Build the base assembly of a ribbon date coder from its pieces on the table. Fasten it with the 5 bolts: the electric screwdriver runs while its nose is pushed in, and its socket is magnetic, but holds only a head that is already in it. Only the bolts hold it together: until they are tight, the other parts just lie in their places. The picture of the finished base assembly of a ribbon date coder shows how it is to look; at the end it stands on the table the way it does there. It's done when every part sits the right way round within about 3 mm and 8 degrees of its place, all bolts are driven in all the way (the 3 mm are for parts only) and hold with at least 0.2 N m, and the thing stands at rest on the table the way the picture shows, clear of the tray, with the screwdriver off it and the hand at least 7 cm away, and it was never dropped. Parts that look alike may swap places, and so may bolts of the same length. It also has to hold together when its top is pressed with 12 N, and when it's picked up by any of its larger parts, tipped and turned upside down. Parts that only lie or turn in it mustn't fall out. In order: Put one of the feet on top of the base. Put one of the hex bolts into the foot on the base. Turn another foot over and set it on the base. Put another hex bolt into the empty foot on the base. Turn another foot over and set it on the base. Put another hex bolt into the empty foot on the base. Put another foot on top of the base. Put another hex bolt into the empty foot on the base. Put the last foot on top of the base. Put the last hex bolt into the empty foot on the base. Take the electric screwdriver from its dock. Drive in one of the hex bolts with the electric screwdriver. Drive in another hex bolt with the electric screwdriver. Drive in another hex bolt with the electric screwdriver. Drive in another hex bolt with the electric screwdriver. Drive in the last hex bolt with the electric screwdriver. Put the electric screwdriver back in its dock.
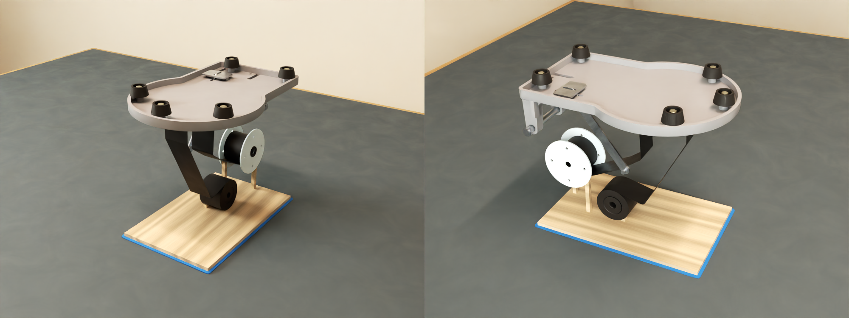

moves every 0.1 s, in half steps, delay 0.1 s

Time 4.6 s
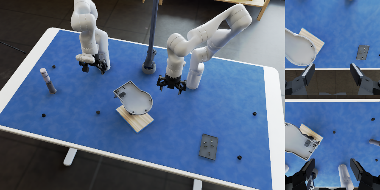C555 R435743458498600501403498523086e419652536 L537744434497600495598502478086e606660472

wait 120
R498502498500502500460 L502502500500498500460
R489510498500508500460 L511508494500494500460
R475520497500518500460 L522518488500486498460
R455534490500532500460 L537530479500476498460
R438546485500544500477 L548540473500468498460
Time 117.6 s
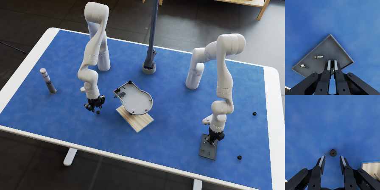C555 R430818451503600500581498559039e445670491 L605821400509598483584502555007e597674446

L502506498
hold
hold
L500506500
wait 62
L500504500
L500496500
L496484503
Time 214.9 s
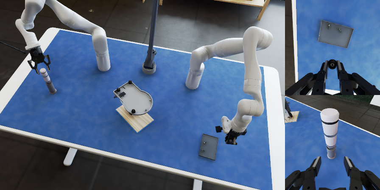C555 R340793500532565431410498457059e357681536 L617790389505600497504503600022e630675458

L413448547
L413452547
L409456548
L409458546
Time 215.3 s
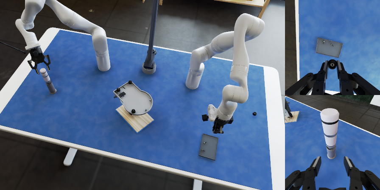C555 R340793500532565431410498457059e357681536 L598779399505600497504502600022e619665467

L409464546e461476532
L407468548
L401472549
L399472548
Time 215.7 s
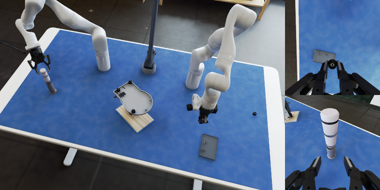C555 R340793500532565431410498457059e357681536 L575771410505600497504503600022e607659476

L400478552
L402482553
L402486553
L401486549
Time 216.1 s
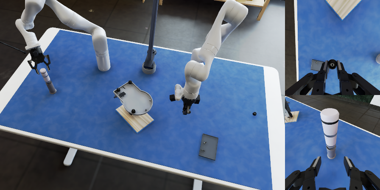C555 R340793500532565431410498457059e357681536 L554767421505600497504502600022e599656479

L399488550
L398492550
L398496552e463506478
L402496551
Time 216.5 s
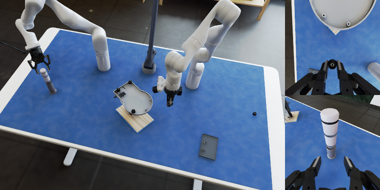C555 R340793500532565431410498457059e357681536 L532765432505600498504502600022e591657477

L412498549
L422498541
L445500531
L463500521
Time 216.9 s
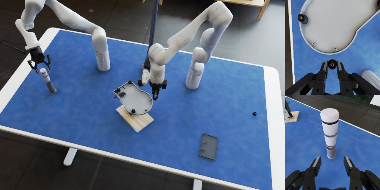C555 R340793500532565431410498457059e357681536 L516764441505600497505502600022e583658473

L483502509
L494500503
L500500500
hold
hold
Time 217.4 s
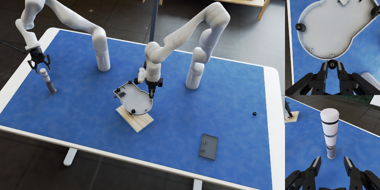C555 R340793500532565431410498457059e357681536 L514765442505600498504502600022e582658473

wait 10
L500502500
L498508500
L496514501
L496522501
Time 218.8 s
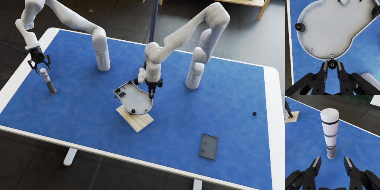C555 R340793500532565431410498457059e357681536 L514766442505600498505502600022e582659473

L496528501
L496530501
L498526500
L500518500
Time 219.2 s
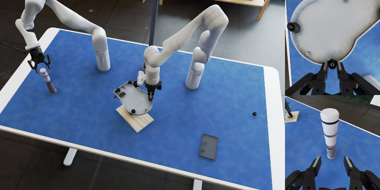C555 R340793500532565431410498457059e357681536 L513771442505600498504502600022e580660470

L500510500
L500506500
L500506500
hold
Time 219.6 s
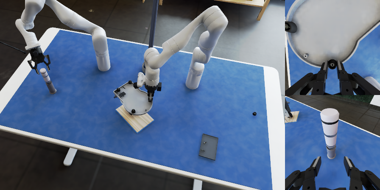C555 R340793500532565431410498457059e357681536 L513774442505600497505502600022e579660469

hold
hold
hold
hold
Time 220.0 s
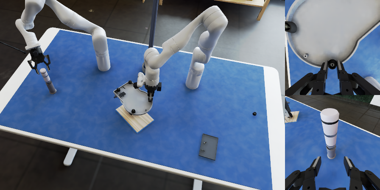C555 R340793500532565431410498457059e357681536 L513774442505600497505502600022e579660469

hold
hold
hold
hold
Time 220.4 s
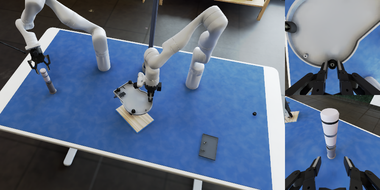C555 R340793500532565431410498457059e357681536 L513774442505600497505502600022e579660469

hold
hold
hold
hold
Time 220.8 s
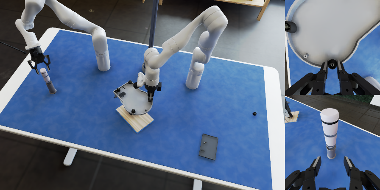C555 R340793500532565431410498457059e357681536 L513774442505600497505502600022e579660469

hold
hold
L500504500500500500514
L500504500500500500512
